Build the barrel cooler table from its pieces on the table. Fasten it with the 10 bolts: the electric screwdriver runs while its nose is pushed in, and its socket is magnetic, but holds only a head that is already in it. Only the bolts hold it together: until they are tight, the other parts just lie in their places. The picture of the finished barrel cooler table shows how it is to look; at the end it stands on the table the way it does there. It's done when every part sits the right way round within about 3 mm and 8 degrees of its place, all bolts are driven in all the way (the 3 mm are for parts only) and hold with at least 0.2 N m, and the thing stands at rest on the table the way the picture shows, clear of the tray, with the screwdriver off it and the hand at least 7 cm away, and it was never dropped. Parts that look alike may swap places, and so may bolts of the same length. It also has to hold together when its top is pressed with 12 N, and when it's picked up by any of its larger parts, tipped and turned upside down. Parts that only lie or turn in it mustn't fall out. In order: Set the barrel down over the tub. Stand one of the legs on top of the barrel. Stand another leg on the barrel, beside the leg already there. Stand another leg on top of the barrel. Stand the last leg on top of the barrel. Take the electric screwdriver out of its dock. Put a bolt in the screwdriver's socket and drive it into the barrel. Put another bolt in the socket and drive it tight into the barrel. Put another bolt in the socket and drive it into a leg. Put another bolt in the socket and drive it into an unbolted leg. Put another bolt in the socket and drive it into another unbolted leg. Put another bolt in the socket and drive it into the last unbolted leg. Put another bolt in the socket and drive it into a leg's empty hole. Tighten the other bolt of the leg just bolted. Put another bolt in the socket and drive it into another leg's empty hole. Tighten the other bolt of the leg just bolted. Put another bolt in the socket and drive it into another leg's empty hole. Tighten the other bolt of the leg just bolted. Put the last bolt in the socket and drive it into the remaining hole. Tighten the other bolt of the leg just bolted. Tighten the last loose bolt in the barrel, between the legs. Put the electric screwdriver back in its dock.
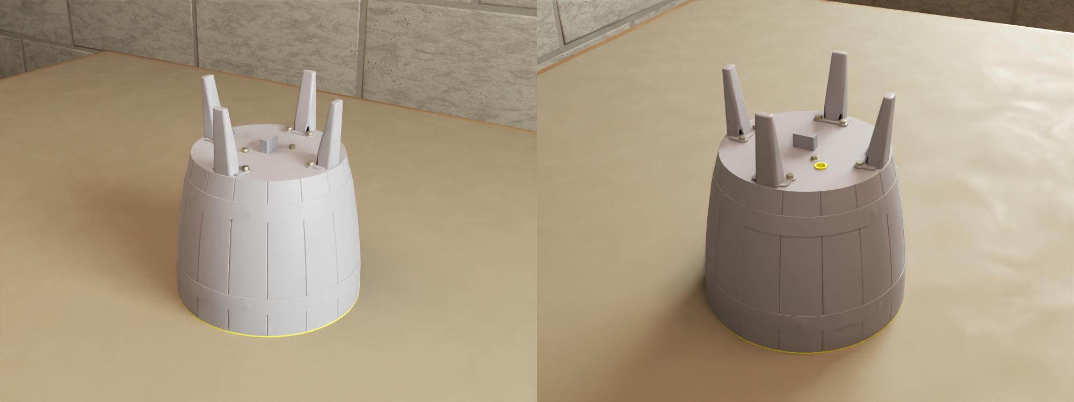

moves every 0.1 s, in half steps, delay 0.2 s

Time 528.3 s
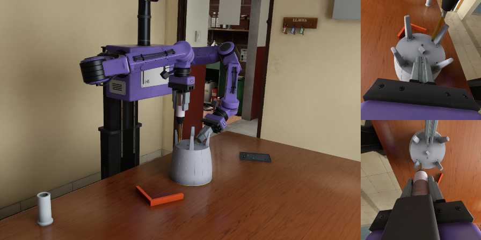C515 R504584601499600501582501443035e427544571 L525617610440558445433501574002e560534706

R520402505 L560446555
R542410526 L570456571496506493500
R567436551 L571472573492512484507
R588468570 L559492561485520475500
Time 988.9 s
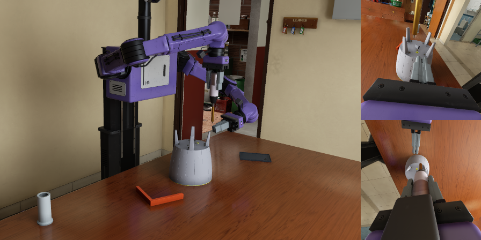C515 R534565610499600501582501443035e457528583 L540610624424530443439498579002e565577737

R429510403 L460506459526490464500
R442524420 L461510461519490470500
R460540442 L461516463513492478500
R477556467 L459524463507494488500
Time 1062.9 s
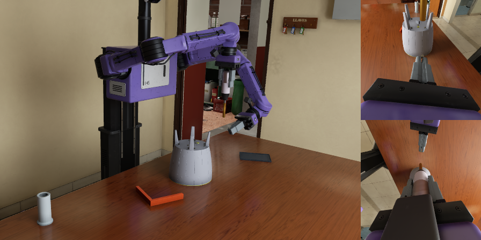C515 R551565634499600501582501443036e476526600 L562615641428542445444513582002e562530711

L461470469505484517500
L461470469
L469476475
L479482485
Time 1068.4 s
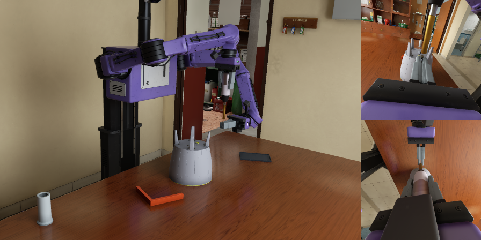C515 R551567634499600501582501443036e477528600 L551607633426501433433501574002e566541716

hold
R498498501
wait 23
R498496501 L500500500501500498500
R491498498 L501500502508500492500
R484498496 L501500502514500484500
R484498496 L501500504519500478500
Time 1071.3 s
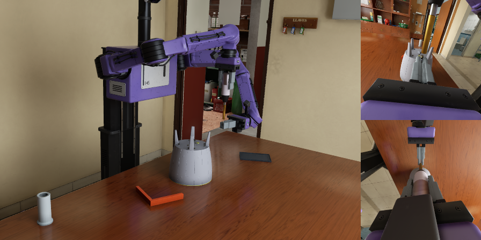C515 R551567635499600501582501443036e477528600 L551607633426501433433501574002e566541716

L501498504521500476500
R496500501 L501498504
R499504502
R501506502
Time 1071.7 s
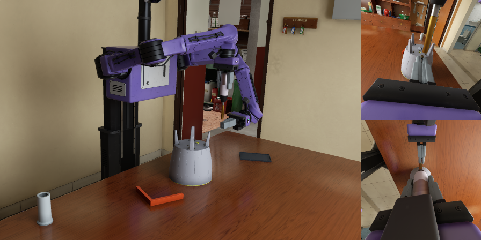C515 R549567634499600501582501443036e475528598 L552607634427514433433501574002e564534715

R500508500
R498506499
R498506499
R498506501
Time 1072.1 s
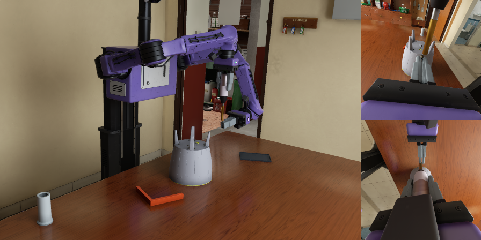C515 R549569634499600501582501443036e475529598 L552607634428519434433501574002e564531715

R500506500
hold
R500506500
L498496499492500508500
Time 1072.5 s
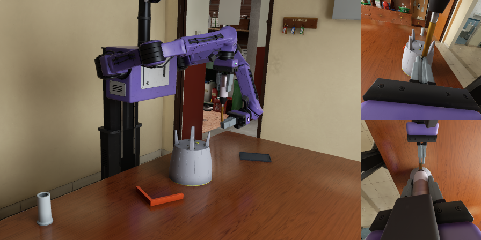C515 R549570634499600501582501443036e475529597 L552607634428520434433501574002e564531715

L497496497486500516500
L497496497479500522500
R501502502 L497494497477500523500
R501498502 L498496499484500517500
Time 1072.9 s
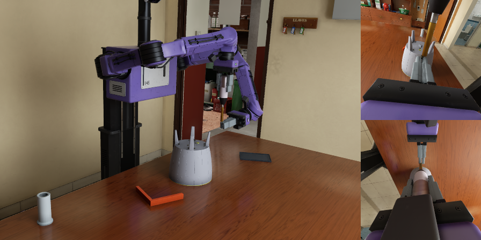C515 R549570634498600501582502443036e475529597 L552608634427516433433501574002e564533715

R498494501 L498496501490500511500
R496490501
R496488501
R501488502
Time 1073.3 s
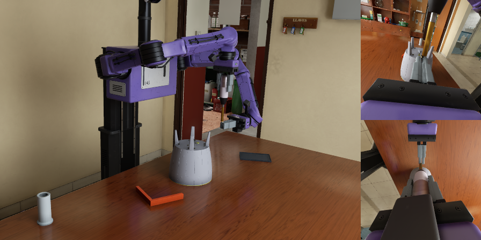C515 R549570634499600500582501443036e475529598 L552608633426503433433501574002e566540717

R507486502
R509490504
R509492504
hold
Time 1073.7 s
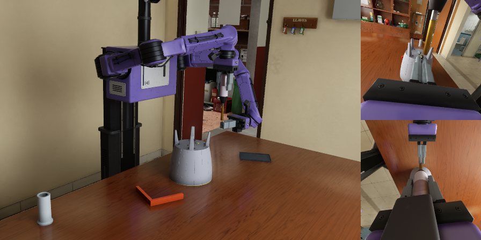C515 R549568634499600501582502443036e476528598 L551607633426501433433501574002e566541717

R502494501
L498498501
hold
hold
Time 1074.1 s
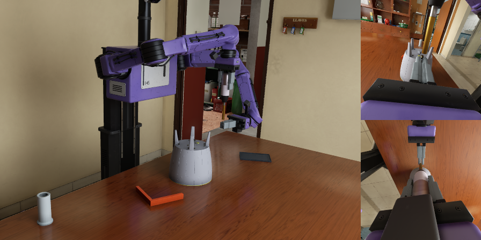C515 R551568634499600501582501443036e476528599 L552607634426501433433501574002e566541717

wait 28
R496498501 L500500500503500497500
R489498499 L500500500508500490500e493472489
R487498497 L500500500514500484500
L501500502518500481500
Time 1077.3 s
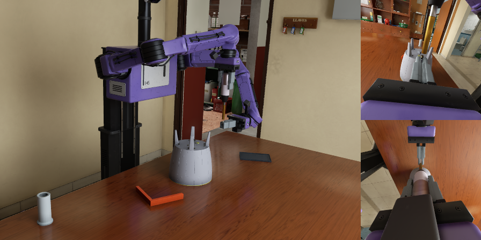C515 R551567634499600501582501443036e476528599 L551607634426502433433501574002e566541717

R491500498 L502500501516500481500
R496502501
R499504502
R501504502 L501500502
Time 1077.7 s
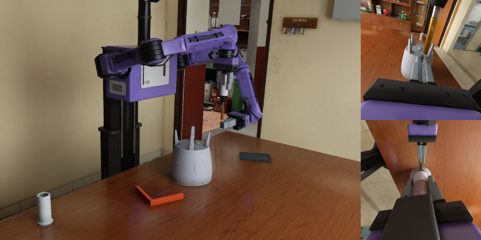C515 R549568634499600501582501443036e475527598 L552607634427514433433501574002e565534715

R500504500
R500504500
R500506500
R500506500
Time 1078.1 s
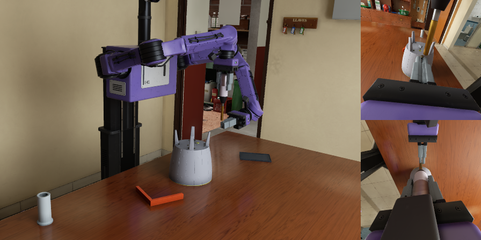C515 R549569634499600501582501443036e475528597 L552607634427517434433501574002e564532715

R499506502
R498504501
R498504501 L498498499497500503500
L498496499490500511500
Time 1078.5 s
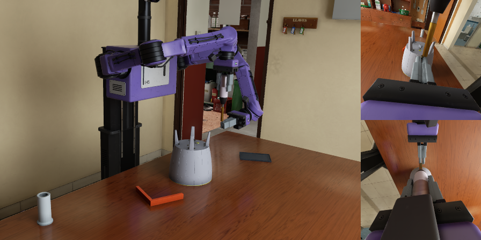C515 R549570634499600500582501443036e475529597 L552608634427517434433501574002e564532715

L495496497486500516500
L498496499481500522500
L498496499484500519500
R498498501
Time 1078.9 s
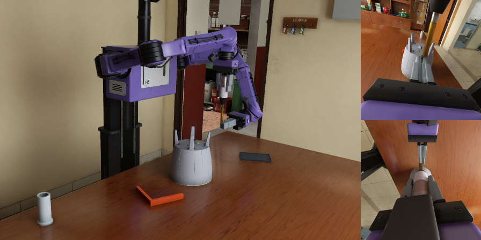C515 R549570634499600500582501443036e475529597 L552608634426511433433501574002e565537716

R498494501 L498496501493500506500
R498490501
R500488500
R504486501
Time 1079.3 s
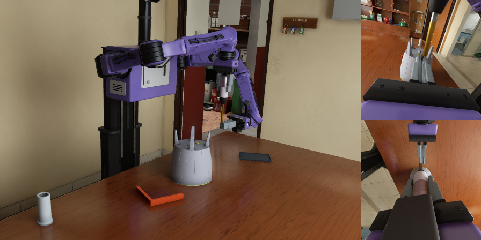C515 R549570634499600501582501443036e475529597 L551608633426502433433500574002e566540716

R509486502
R511490503
R509494504
hold
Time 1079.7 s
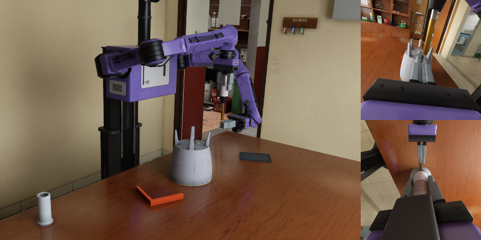C515 R550568634498600501582502443036e476528598 L551607633426501433433501574002e566541717

R502494501
hold
hold
hold
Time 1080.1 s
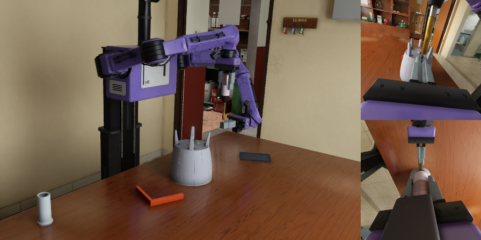C515 R551568635499600501582501443036e477527599 L551607634426501433433501574002e566541717

L500500500
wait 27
R494496500 L498500501507500494500
R487496497 L501500502513500486500
R485496498 L501498502518500481500
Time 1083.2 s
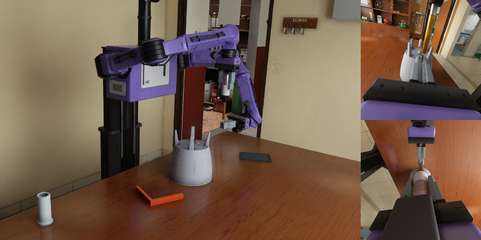C515 R551567635499600501582501443036e477527599 L551608633426501433433501574002e566541717

R489498497 L502498501519500478500
R494500500 L502498501516500481500
R498504501
R500506500
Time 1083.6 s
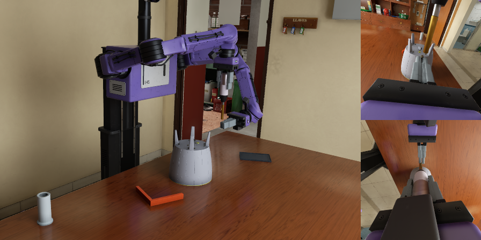C515 R549567634499600501582501443036e475527598 L552607634427516434433501574002e564533715

R500508500
R500506500
R498506501
R498506501
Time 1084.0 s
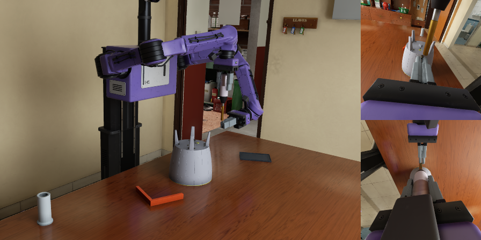C515 R549569634499600501582501443036e475528598 L552607634427519434433501574002e564531715

R499506502
hold
R498504501
R498504501 L498496501493500506500
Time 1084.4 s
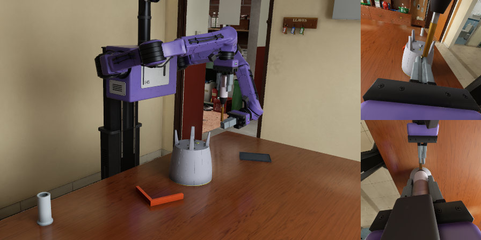C515 R549570634499600501582501443036e475529597 L552607634427519434433501574002e564531715

L496496499487500514500
L496496499481500522500e512548505
L498498499479500524500
R500500500 L499498498482500519500
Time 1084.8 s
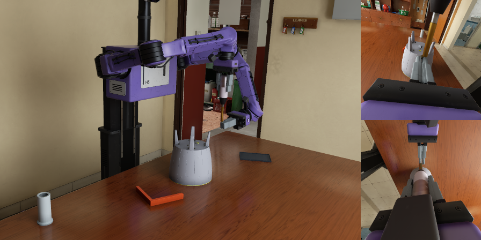C515 R549570634499600501582501443036e475529597 L552608634427515434433501574002e564533715

R500496500
R498492499
R498488501 L498496501
R501486502
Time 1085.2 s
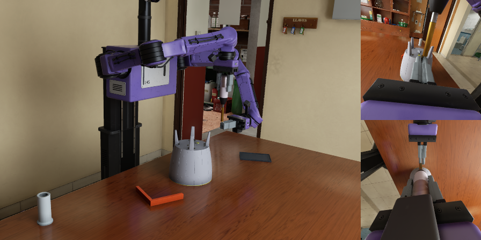C515 R549570634499600501582501443036e475529597 L552608633426502433433501574002e566540716

R505484503
R509488502
R509492502
R507494502
